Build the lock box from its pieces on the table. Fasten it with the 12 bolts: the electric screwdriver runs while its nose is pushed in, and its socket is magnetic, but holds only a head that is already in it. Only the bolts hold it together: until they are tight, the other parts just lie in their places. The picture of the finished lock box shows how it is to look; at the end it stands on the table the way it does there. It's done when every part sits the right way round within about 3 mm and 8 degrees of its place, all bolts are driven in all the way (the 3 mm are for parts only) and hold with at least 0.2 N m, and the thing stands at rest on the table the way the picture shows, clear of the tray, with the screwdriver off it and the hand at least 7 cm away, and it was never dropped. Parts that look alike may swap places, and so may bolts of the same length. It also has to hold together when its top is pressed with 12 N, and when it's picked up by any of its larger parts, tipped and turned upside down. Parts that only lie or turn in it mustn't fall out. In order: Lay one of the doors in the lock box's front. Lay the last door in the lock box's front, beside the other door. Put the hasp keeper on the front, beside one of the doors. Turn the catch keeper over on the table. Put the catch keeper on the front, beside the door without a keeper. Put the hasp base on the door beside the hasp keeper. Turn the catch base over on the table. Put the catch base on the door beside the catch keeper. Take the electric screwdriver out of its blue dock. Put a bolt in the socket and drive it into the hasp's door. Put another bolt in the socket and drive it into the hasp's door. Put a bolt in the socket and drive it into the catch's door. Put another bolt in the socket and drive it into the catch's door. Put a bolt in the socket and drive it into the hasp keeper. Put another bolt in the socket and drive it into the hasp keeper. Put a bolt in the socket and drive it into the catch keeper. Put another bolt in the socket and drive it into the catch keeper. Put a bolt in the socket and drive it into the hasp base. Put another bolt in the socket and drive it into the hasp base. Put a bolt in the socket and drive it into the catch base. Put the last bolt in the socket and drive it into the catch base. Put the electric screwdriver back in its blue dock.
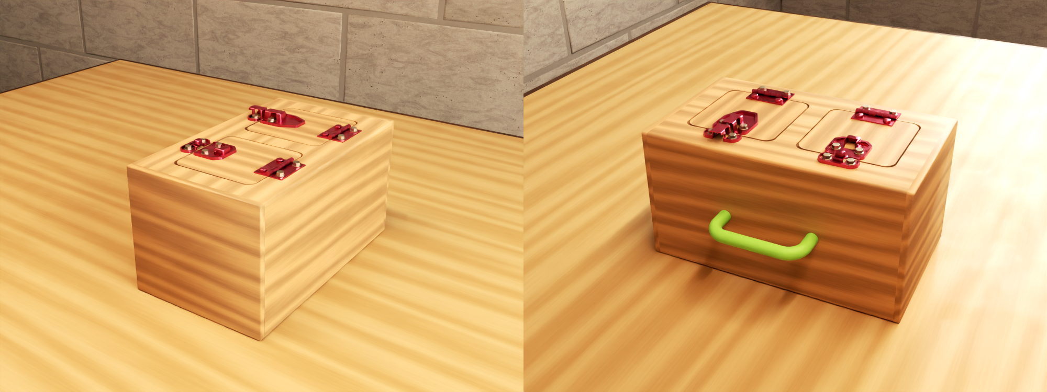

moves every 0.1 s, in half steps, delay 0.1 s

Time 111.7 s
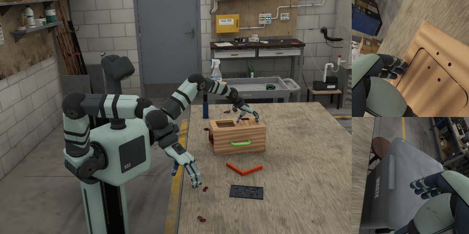C520 R500638492500600500577500436081t513490603i518589604m503589605r489590602e412583524 L591680718499598519400500493081t513518599i518404600m503404601r489403599e517606666

Lt498502499
Li500498499r500497498
Lt501501499m500499499
Lt502501499i500499499m500499499
hold
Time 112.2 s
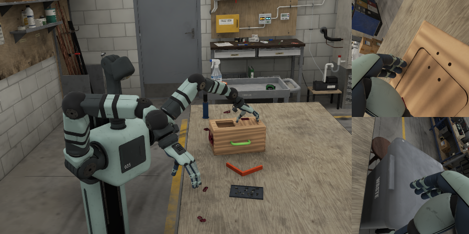C520 R500638492500600500577500436081t513490603i518589604m503589605r489590602e412583524 L591680718499598519400500493081t511519598i518402599m503402600r489400597e517606666

Lt501501500m500499500
hold
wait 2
Lt498502498i500498498m500498498r500498498
hold
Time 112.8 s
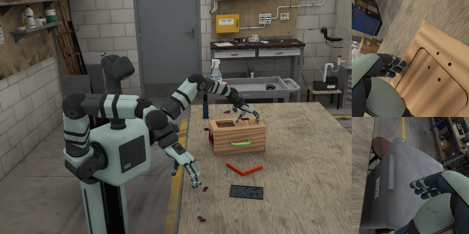C520 R500638492500600500577500436081t513490603i518589604m503589605r489590602e412583524 L591680718499598519400500493081t513521598i518401598m503401599r489400596e517606666

L498494501t499502499i500498499
L498486501t501501499e504500494
L498472501
L496458501e503494489
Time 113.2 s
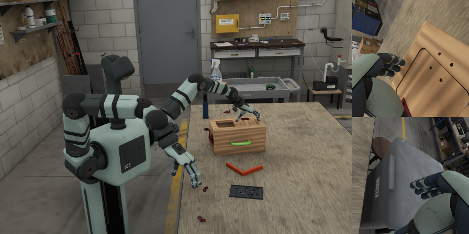C520 R500638492500600500577500436081t513490603i518589604m503589605r489590602e412583524 L591679718499598519400500493081t512522597i518399597m503399598r489398595e518606666

L496446501
L496444499e497492491
L497450499
L497466499
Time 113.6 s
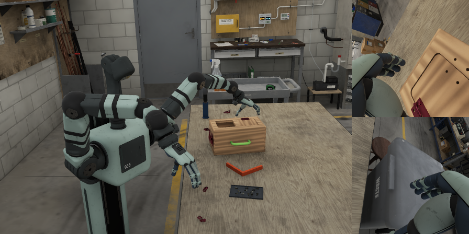C520 R500638492500600500577500436081t513490603i518589604m503589605r489590602e412583524 L591668718499598519400500493081t512523596i518399597m503399598r489398595e517604664

L498478501
hold
hold
hold
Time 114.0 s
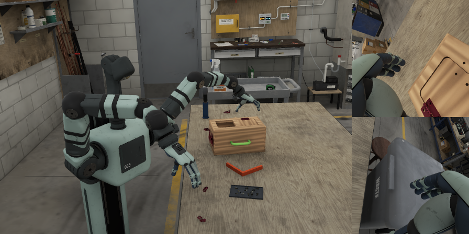C520 R500638492500600500577500436081t513490603i518589604m503589605r489590602e412583524 L591664718499598519400500493081t512523596i518399597m503399598r489398595e516603664

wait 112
R497498499 L497496499
R497490499e503492497 L497488499e504492499
R496476499e503478497 L497474499e504478499
R496462499e501462497 L496460499e503464501
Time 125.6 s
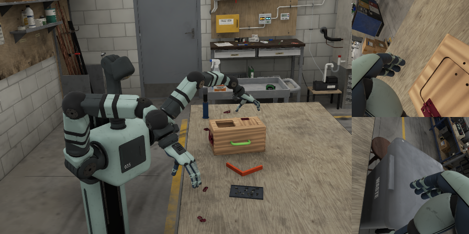C520 R500637492500600500577500436081t513490603i518589604m503589605r489590602e412583524 L591664718498598519400500493081t512523596i518399597m503399598r489398595e516602664

R496452501e502452499 L496450499e501452502
R496442501e504442499 L496442499e503444501
R498434501e504434499 L498434501e504436501
R497432499e504424499 L498430501e504428501
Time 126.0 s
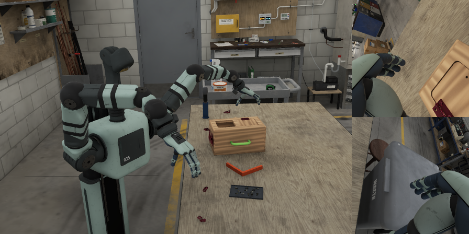C520 R500627492500600500577500436081t513490603i518589604m503589605r489590602e412574524 L591654718499598519400500493081t512523596i518399597m503399598r489398595e516593664

R497430499e503416495 L498428501e509422501
R496432499e503410491 L496432499e513418500
R496436499e504406486 L496436499e515416501
R496446499e503406484 L498444501e518418502
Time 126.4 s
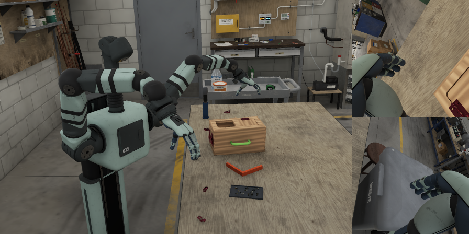C520 R500610492500600500577500436081t513490603i518589604m503589605r489590602e412561526 L591637718499598520400500492081t512523596i518399597m503399598r489398595e514578663

R498456501e505412484 L499454503e520426502
R498468501e504422482 L499468503e522436501
R498482501e504438482 L498482501e522450501
Re503456484 Le517466501
